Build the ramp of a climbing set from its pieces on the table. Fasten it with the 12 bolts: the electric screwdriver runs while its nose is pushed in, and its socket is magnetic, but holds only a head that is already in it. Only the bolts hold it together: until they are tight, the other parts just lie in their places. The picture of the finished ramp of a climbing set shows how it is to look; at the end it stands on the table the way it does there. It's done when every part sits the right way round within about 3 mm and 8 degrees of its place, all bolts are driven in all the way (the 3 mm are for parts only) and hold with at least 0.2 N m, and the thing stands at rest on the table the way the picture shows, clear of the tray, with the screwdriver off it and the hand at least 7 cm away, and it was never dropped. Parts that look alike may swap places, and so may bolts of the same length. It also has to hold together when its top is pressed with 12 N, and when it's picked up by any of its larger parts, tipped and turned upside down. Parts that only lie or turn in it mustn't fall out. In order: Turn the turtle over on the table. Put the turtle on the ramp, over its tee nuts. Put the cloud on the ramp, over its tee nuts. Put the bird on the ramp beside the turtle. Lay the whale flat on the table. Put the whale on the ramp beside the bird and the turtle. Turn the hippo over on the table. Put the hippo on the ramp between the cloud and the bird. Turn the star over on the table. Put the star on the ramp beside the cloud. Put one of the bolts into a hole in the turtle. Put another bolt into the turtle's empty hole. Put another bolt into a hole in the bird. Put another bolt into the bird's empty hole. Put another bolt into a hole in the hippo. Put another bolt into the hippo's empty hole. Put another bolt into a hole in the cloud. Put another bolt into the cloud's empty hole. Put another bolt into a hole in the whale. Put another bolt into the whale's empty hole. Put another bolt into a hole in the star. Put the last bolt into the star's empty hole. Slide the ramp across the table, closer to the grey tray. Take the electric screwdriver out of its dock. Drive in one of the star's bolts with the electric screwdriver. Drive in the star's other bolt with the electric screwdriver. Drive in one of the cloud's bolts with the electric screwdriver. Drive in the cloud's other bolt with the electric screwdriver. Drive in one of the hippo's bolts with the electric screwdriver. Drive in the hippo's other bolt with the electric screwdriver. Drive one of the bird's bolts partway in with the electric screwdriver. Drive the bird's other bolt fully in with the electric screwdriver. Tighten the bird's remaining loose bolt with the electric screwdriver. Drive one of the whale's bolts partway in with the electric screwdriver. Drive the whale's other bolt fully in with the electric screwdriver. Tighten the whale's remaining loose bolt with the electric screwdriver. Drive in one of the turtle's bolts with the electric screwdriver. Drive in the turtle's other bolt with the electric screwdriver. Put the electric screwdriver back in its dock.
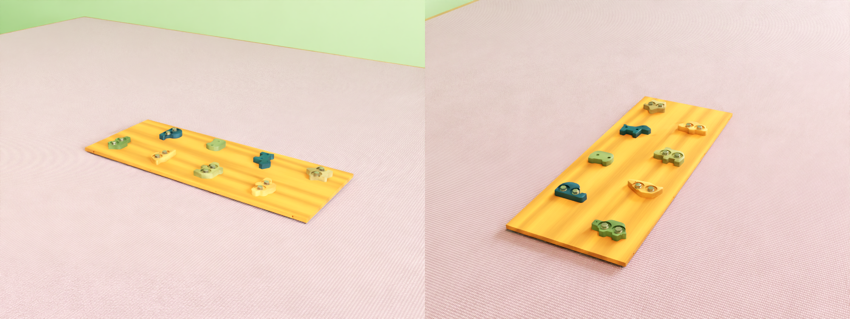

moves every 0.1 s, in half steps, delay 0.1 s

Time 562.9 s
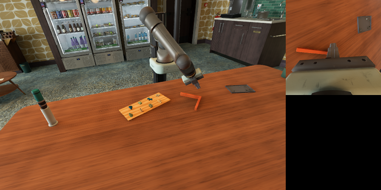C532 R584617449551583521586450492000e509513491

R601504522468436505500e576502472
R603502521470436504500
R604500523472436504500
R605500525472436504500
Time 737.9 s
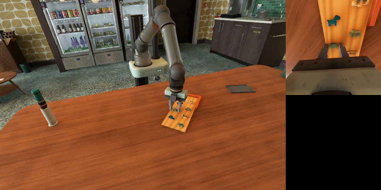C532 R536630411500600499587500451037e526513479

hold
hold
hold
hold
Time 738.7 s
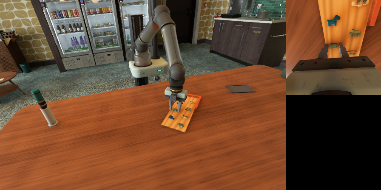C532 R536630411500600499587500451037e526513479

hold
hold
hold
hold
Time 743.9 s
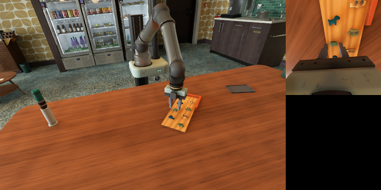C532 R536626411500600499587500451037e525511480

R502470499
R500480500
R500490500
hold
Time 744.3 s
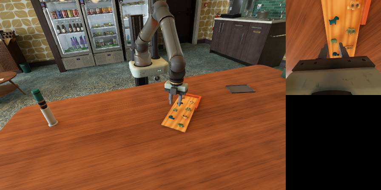C532 R536620411500600499587500451037e524507483

hold
hold
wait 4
B501493500
B501482500
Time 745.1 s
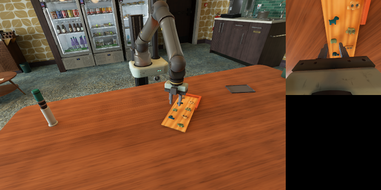C532 R536620411500600499587500451037e524507483

B500469500
B500457500
B500448500
B501442500
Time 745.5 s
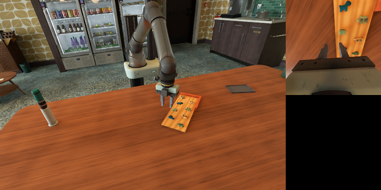C532 R522620407500600499587500451037e513507480

B501439500
B500438501
B501440501
B501445500
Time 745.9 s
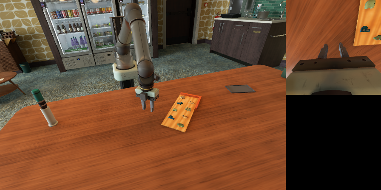C532 R498620402500600499587500451037e487507474

B500453500
B500463500
B500475500
B500488500
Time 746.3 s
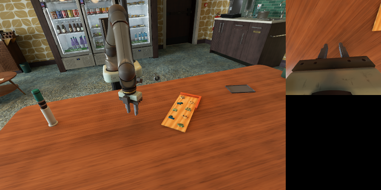C532 R478620397500600499587500451037e466507469

R503500501500500500500
hold
hold
hold
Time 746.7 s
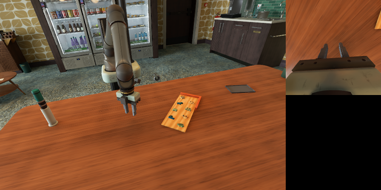C532 R475620396500600499587500452037e463507468

hold
hold
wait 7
R500500500500500500525
R491494501500502500500
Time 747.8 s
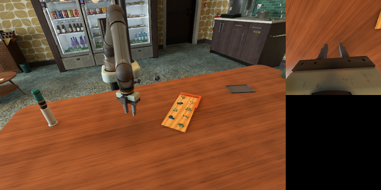C532 R475620396500600499587500451040e463507468

R478484501500504500500
R459470501500508500500
R438458501500512500500
R425448502500514500500
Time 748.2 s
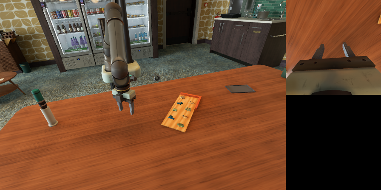C532 R468615396500600499585500448062e460505469

R420446502500514500500
R419448503500516500500
R419448503500516500500
R419450503500516500500
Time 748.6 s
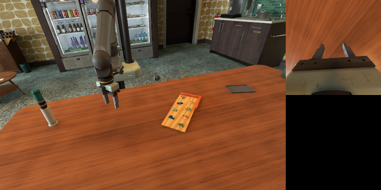C532 R451603397500600498578499438062e452497474

R415452501503516501500
R410454501503518501500
R411456503500518500500
R414458504500518500500
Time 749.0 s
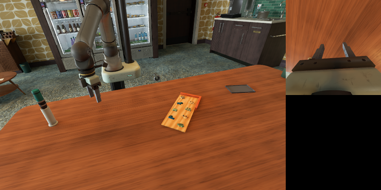C532 R434594397500600500571500429062e444493477

R414458504500518500500
R415460501500516500500
R412458500500516500500
R409460499500518500500
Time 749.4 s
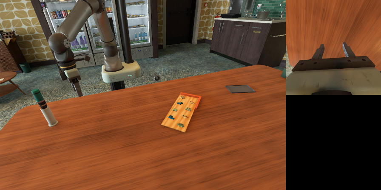C532 R413583398500600499560499420062e437491478

R409460502500518500500
R410464504500516500500
R409466502501516502500
R407468503501518502500
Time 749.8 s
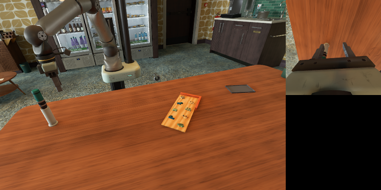C532 R395576398500600499550499413062e430491478

R410470504500518500500
R410474504500516500500
R410476504500514500500
R426482504500512500500
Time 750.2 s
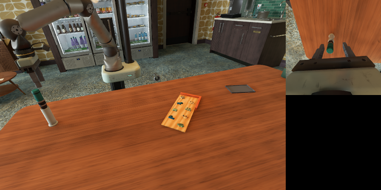C532 R372568399500600500537500407062e421494475

R445488502500510500500
R468494500
hold
hold
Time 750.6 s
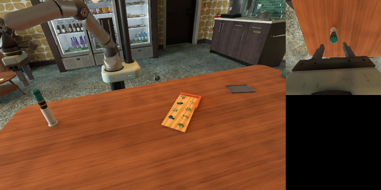C532 R362566400500600500531500405062e414498472

R502500499
hold
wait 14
R503510501
R505528501498502501500
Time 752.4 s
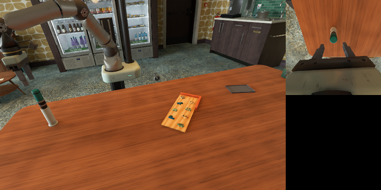C532 R362566400500600500531500405062e414498472

R507548500
R505562501
R500568500
R499566498
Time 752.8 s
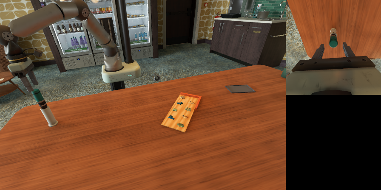C532 R363575400499600499531499405062e416498471

R499564498
R497564499
R498556501
R498542501
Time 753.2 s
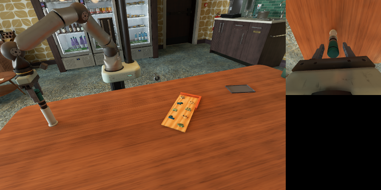C532 R363588399499600499531499405062e415502468

R500524500
hold
hold
R500500500
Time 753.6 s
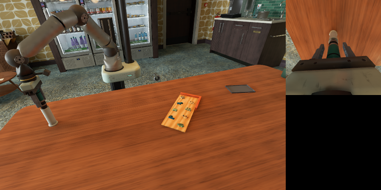C532 R363596400499600499531499405062e414504466

hold
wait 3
R500500500500500500460
R500500500500500500460
R500500500500500500460
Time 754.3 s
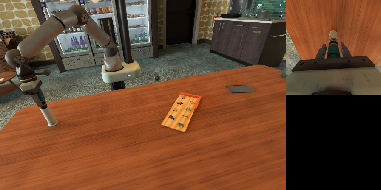C532 R363596400499600499531499405034e414504466

R500500500500500500490
R500500500500500500490
R500500500500500500490
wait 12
R500492500
R498478501
R498454501
R500434500
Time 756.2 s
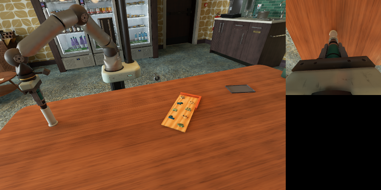C532 R363595400499600499531499405033e414503467

R502424499
R501420497
R499420498
R498422501
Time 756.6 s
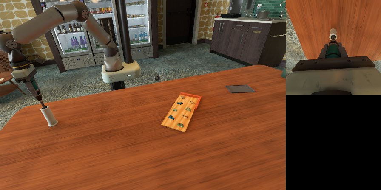C532 R363581399499600499531499405033e415499471

R498432501
R499448503
R501468502
hold
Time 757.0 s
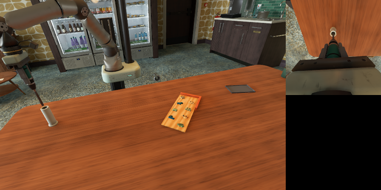C532 R362564400499600499531499405033e415497473

hold
hold
R500498500
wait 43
B500506500
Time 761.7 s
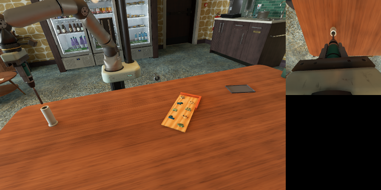C532 R362563400499600499531499405033e415496473

B500517500
B500530500
B500542500
B500551500
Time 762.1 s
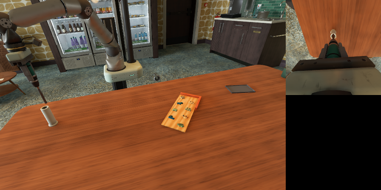C532 R369563401500600499531499405033e421496475

B499558501
B499561501
B500562500
B500560500
